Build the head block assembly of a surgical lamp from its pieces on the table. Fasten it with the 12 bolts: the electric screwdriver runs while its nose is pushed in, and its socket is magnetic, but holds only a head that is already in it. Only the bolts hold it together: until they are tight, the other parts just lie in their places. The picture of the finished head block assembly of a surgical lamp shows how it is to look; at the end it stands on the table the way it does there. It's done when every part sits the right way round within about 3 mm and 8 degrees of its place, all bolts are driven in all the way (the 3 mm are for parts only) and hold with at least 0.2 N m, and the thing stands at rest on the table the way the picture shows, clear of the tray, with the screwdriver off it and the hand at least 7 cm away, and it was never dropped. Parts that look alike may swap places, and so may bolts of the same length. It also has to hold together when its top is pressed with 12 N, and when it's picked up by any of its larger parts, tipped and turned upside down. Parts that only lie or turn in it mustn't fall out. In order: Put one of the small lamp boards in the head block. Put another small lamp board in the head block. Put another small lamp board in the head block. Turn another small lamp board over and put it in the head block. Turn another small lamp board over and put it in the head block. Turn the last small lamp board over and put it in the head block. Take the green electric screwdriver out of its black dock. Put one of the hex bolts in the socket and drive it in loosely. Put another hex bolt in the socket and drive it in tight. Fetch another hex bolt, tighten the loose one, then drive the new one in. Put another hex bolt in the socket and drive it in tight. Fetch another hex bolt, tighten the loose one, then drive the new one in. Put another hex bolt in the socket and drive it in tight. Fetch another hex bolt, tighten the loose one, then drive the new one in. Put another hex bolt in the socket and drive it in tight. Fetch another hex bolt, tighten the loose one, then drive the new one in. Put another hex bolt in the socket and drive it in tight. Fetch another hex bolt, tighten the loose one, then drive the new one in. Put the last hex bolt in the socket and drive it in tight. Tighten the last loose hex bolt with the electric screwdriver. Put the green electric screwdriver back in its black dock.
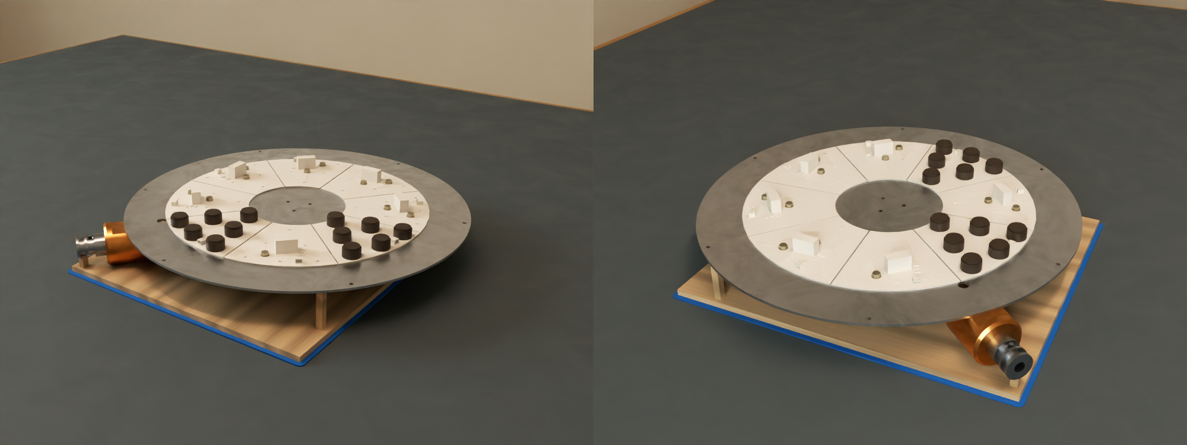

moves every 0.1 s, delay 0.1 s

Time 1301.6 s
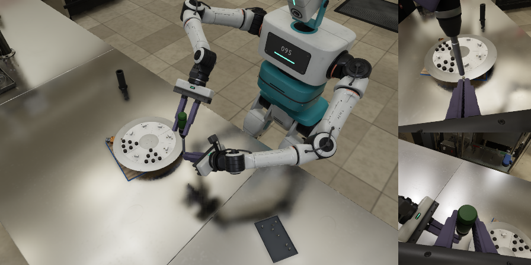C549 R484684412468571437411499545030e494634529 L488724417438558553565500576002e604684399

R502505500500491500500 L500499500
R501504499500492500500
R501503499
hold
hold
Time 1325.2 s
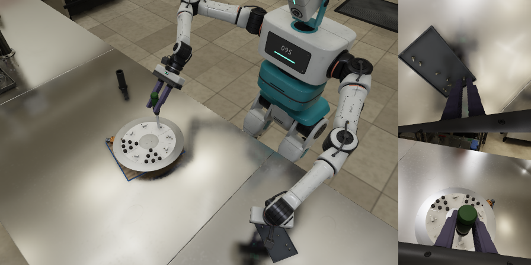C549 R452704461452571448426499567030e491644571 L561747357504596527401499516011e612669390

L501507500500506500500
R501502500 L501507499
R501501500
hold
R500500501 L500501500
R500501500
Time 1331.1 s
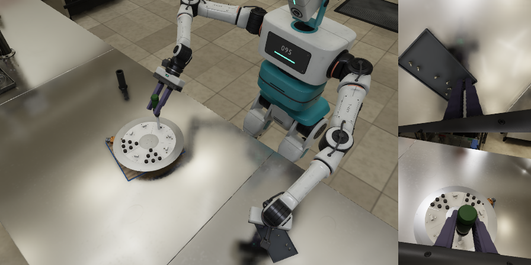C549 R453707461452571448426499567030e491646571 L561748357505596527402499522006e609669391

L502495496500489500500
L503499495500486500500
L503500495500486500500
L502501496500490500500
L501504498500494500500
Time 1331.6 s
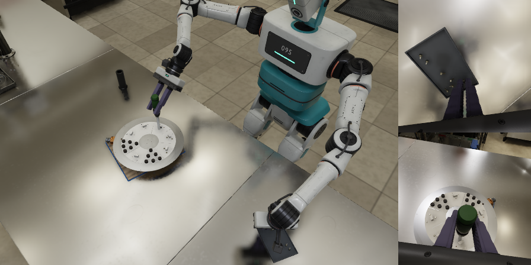C549 R453707461452571448426499567030e491646571 L562746355500596527400500501006e614668389

L501507499500496500500
L501509499500498500514
L501507499500500500504
hold
L500501500
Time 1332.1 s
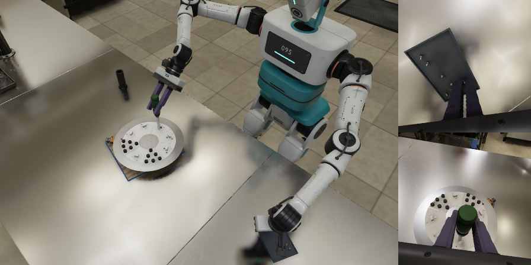C549 R453707461452571448426499567030e491646571 L563749354498596528400499496006e614670389

hold
hold
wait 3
L499496501
L499491501498500500500
L500492501494500500500
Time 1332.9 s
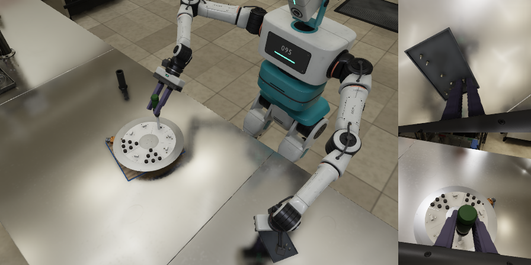C549 R453707461452571448426499567030e491646571 L563748355499596527400500497010e614670389

L500497503489500500500
L500501503489500500500
L500501503492500500500
L499501502496500500500
hold
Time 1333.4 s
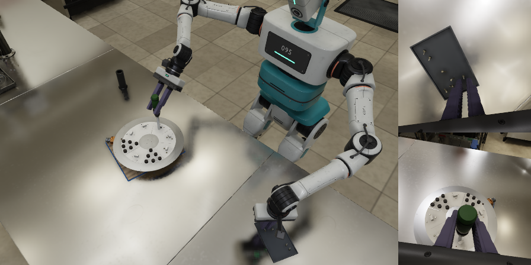C549 R453707461452571448426499567030e491646571 L563747356499599511400499497010e627668384

hold
hold
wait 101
L501501500499501500500
L501504500497503500500
L502507499497504499500
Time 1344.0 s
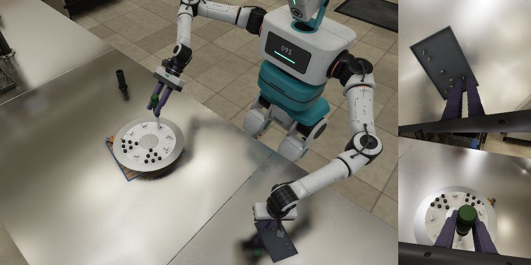C549 R453707461452571448426499567030e491646571 L563747356499599510400499497010e628667384

L502507499498503499500
L500505500
L500503500
hold
L500501500500500500490
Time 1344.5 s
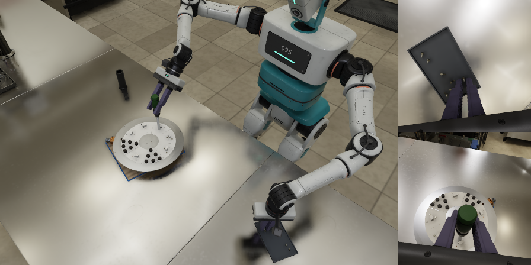C549 R453707461452570448426499567030e491646571 L563750356500600507400500502010e628668384

hold
hold
L501501500
hold
hold
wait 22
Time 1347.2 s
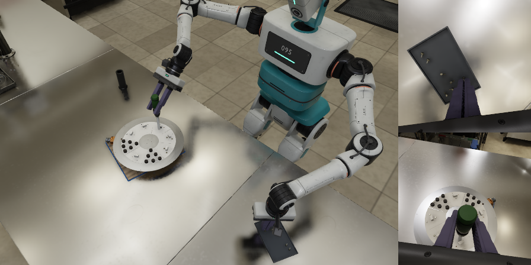C549 R453707461452571448426499567030e491646571 L563750356500600507400500502002e629668384

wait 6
L500496500
L500488500
L497481501500502502500
L492478505499505504500
L486481508497508506500
L482489511496511509500
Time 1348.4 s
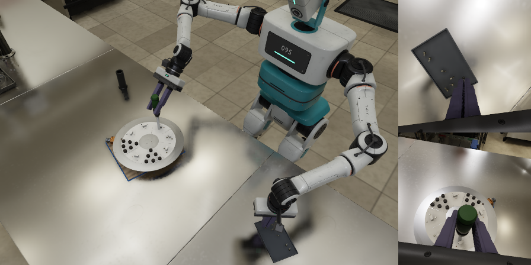C549 R453707461452571448426499567030e491646571 L562743357497600506400497505002e631665384

L479494513496513511500
L478496514495514511500
L478497515495515511500
L478497515495515511500
L478496514495514511500
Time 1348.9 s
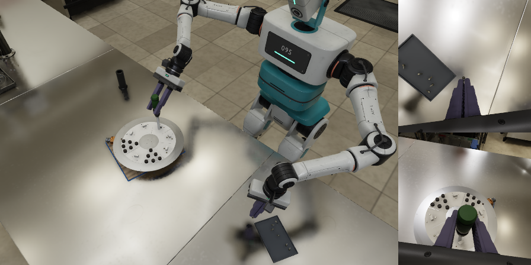C549 R453707461452571448426499567030e491646571 L550739364479598500407480531002e637665383

L479496514495514511500
L479496515496514512500
L479496515496514512500
L479496516495515511500
L479496516495515511500e503502500
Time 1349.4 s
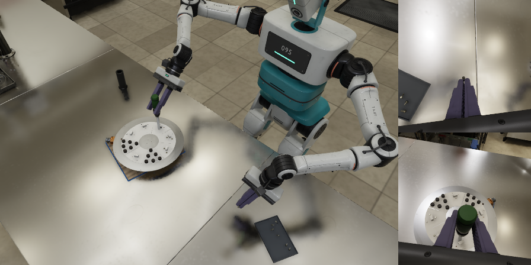C549 R453707461452571448426499567030e491646571 L538737372458591500425466557002e641668383

L478495516495514511500
L478495516495514512500
L478495517495514512500
L479495517495514511500
L479495517495514511500
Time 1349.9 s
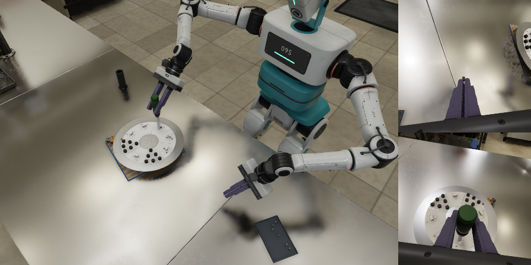C549 R453707461452571448426499567030e491646571 L526734381440580505453459578002e641671383

L479496517495514511500
L480495517495515511500
L480495517495515511500
R500496500 L480495517495514512500
R499489500 L480495517495514512500
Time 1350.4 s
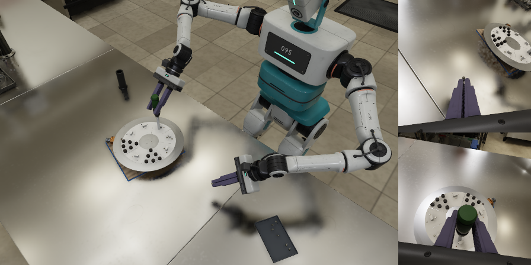C549 R453707461452571448426499567030e491646571 L515731391428567517485461591002e638676385

R501478497 L481495517495514511500
R505471493500499500500e501485496 L481495517495514511500
R512472484500497500500 L481495517495514511500
R519477472500496500500 L481495518495515511500
R524482464500495500500 L481495518494514512500
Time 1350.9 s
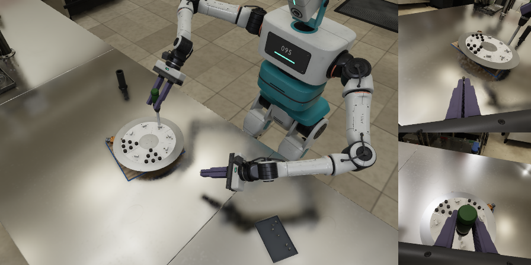C549 R455696457454571447424499565030e491641569 L504728401421553532518469593002e631684389

R526484461500494500500e499488467 L482496518494514512500
R526484461500494500500 L482495517495514511500
R526483461499494500500 L482495518495514511500
R526483461499494500500 L482495517494514511500
R526485462500494500500e506489466 L484495517494513510500
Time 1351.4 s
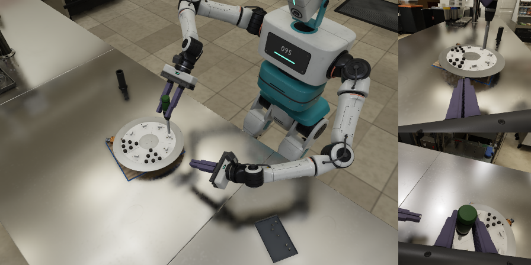C549 R469687436460571442418499557030e490635550 L494726411423539550548486586002e619693396

R526485462500494500500 L486496514495511508500
R525485463499494501500 L490497510497508506500
R521491469499495500500 L495499506498505504500
R515499478499496500500 L498499502
R509506487
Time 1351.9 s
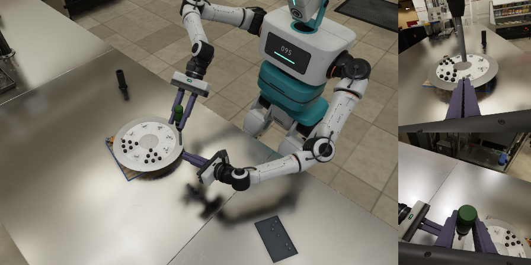C549 R482680415466571438412499548030e494631532 L487724418428533561565500576002e607693403

R504510495
R501510499500500500500
hold
hold
R500499501
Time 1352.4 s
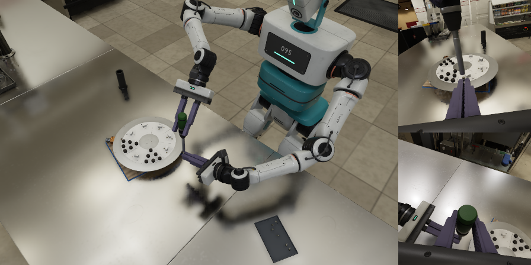C549 R484684412467571437411500546030e494633529 L487724418428533561565500576002e606693403

hold
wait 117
R501499500500499500500
R501501500500496500500
R501504500500491500500
R502505500500489500500
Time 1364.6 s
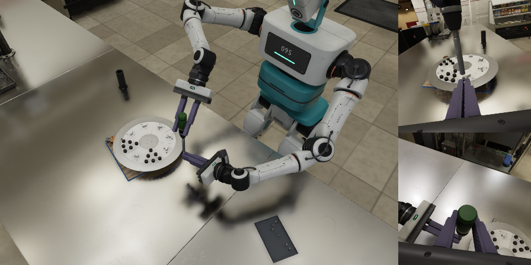C549 R484684412469571437410499544030e494634530 L487724418428533561565500576002e606693403

R502504500500489500500e497504507
R502502499500493500500
R500500500
R500501500
R501501501
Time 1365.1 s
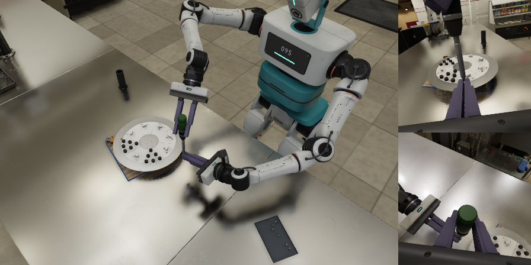C549 R485686412478571433405499530030e493636532 L487724418428533561565500576002e606693402

hold
R500500501
hold
hold
R501500500500495500500
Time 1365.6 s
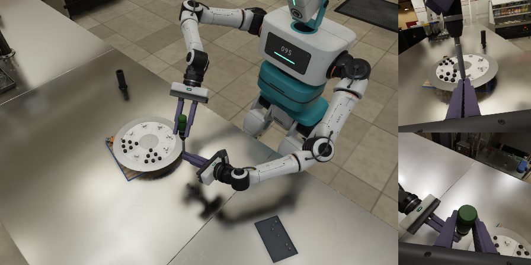C549 R485687412478571433405499530030e492636533 L487724418428533561565500576002e606693403

R503500499500489500500
R503500500500486500500
R504500500500486500500
R503499500500487500500
R503499500500487500500
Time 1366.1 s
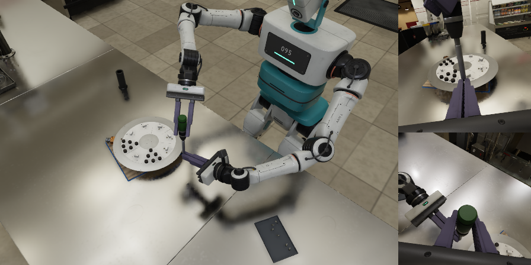C549 R486687411492571430401499511030e491640535 L487724418428533561565500576002e606693403

R504499500500486500500
R504499500500487500500
R503499500500492500500
hold
hold
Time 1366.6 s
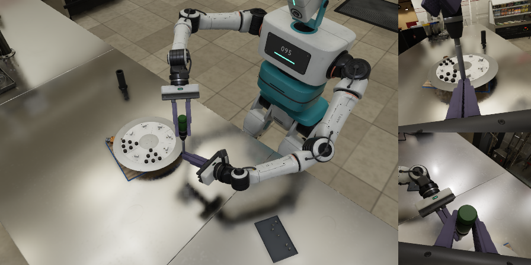C549 R488687411507571430401499489030e490646534 L487724418428533561565500576001e607693402

hold
hold
hold
hold
hold
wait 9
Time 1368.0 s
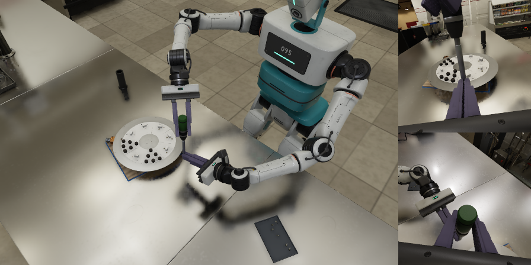C549 R488687411507571430401499489030e490646534 L487724418428533561565500576001e606693402

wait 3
R500499501500500499500
hold
hold
R501500500
hold
hold
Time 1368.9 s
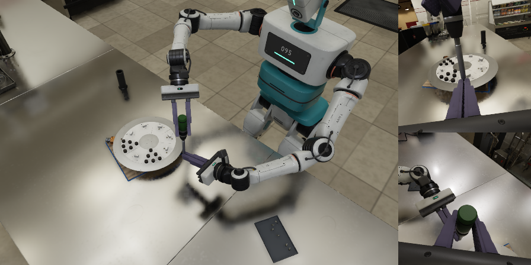C549 R488687411508570429401499489030e490646534 L487724418428533561565500576001e606693402

hold
hold
hold
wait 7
R500500500500502500500
R500500500500504500500
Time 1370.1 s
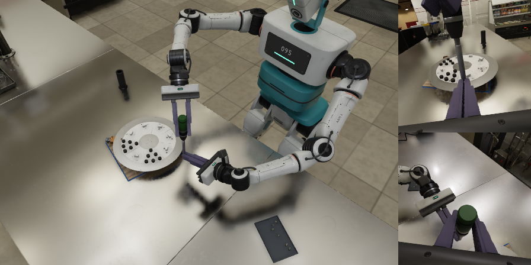C549 R488687411507570429401499489030e490646534 L487724418428533561565500576001e606693402

R500500501500503500500
hold
hold
R500500500
hold
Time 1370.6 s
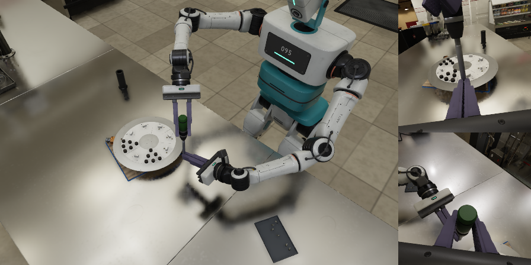C549 R488687411504570429400499493030e490645535 L487724418428533561565500576001e606693403

hold
hold
hold
hold
hold
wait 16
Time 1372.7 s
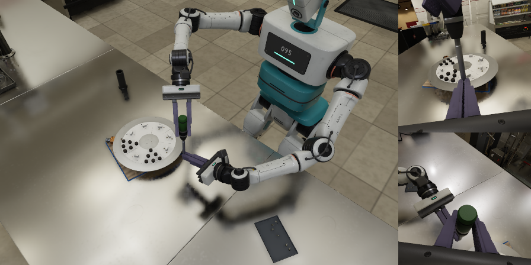C549 R488687411504570429400499493030e490645534 L487724418428533561565500576001e606693402

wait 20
L500500500500500500515
L500500500500500500511
hold
hold
hold
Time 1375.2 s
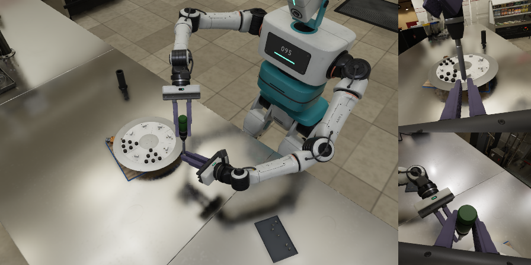C549 R488688411505571429400499493030e490645534 L487724418428533561565500576012e606693403

hold
R500498500 L501500500
R499494502 L506500496
R497489505 L512499491500501500500
R491493517 L518501487496504500500
R485500531500501500500 L523503485492508500500
R479506540 L525504484490511499500
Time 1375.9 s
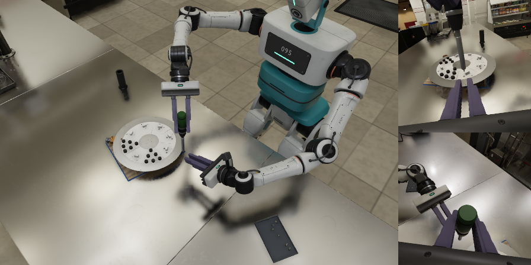C549 R486685415504571429400499493030e490644538 L492724414430534562567502574012e609692400

R477509543e496506540 L526505483488512499500
R477511545 L526506483487513499500
R478511545 L526506482487513498500
R477510545 L526505482488513498500
R477510545 L526505481488513499500
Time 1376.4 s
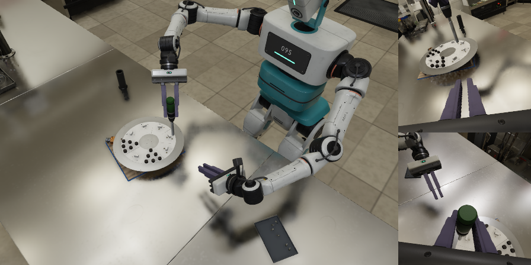C549 R474690439504570429400499494030e488649560 L506727404445550567582516555012e609684397

R478511543 L526506482487513499500
R480512539 L526506482487513498500
R485515528 L526506481487513498500
R491518517 L525505482487513499500
R496518508 L525505481488513499500
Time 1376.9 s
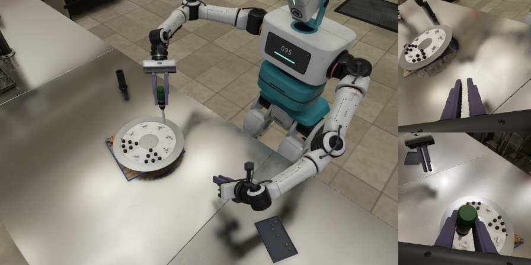C549 R463697461504570429400499493030e492654577 L521730394463567564593524529012e607677394

R499517503501501500500 L526505480488513499500
R500511500 L525505480487513499500
L526505480487513498500
L525504480487513498500
L525505480487513499500
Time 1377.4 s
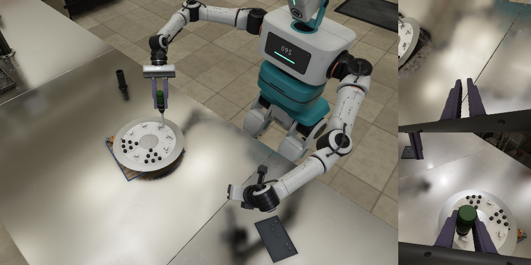C549 R462704462504571430400499494030e492656578 L535733382479582553596526498012e610672391

L525505480488513499500
L525505479488513499500
L525505479487513499500
L525504479487512499500
L525504479488512499500
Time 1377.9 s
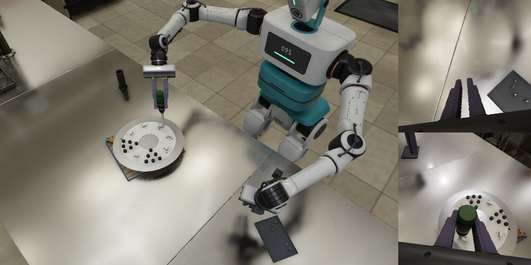C549 R462704462504571430400499494030e492656578 L548736371491593535593521468012e619669387

L524504478488513499500
L524504478487513498500
L524504479487513498500
L522505481489512499500
L520507482490510500500
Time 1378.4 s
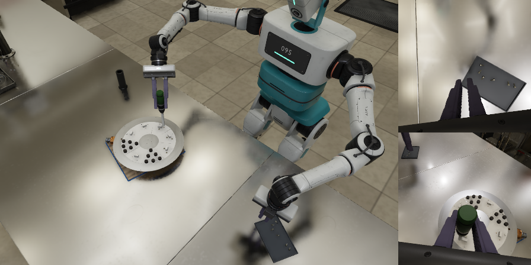C549 R462704462504571430400499494030e492656578 L562738358499599512582508443012e630667384

L515511487492507499500
L509515492495505499500
L504517496
L502517499
L500511500
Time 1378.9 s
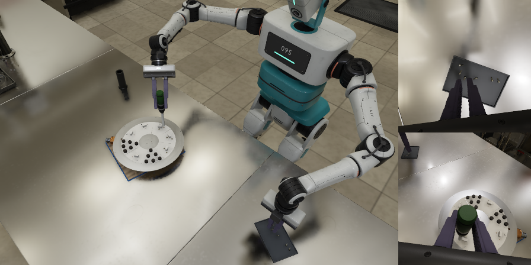C549 R462704462504571430400499494030e492656578 L569745352501600500574499432012e637669383

L500503500
hold
hold
L500500500
hold
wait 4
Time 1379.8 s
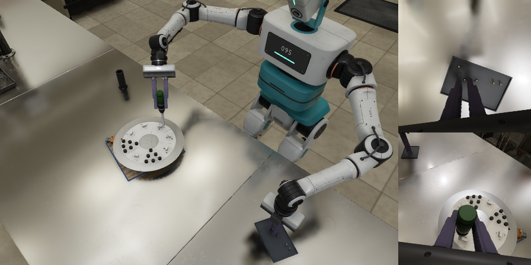C549 R462704462504571430400499494030e492656578 L569747352501600500574499433012e636670384

hold
hold
hold
hold
hold
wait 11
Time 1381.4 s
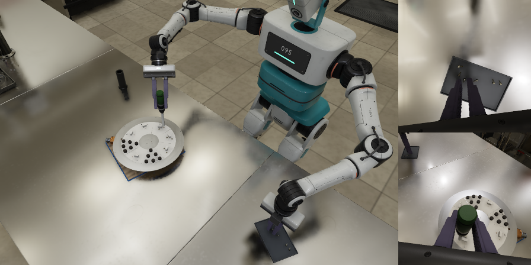C549 R462704462504571430400499494030e492656578 L569747352501600500574499433012e636670384

hold
hold
hold
hold
hold
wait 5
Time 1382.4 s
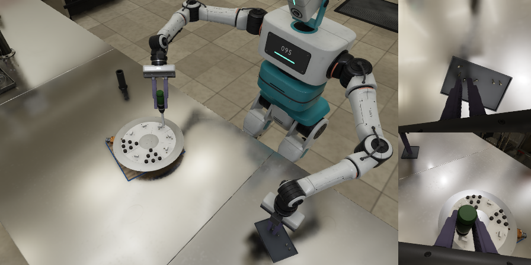C549 R462704462504571430400499494030e492656578 L569747352501600500574499433012e636670384

hold
hold
hold
hold
hold
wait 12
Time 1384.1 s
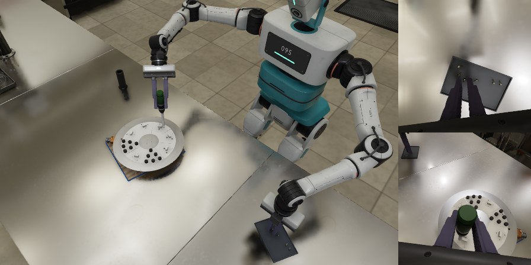C549 R462704462504571430400499494030e492656578 L569747352501600500574499433012e636670384

hold
hold
hold
hold
hold
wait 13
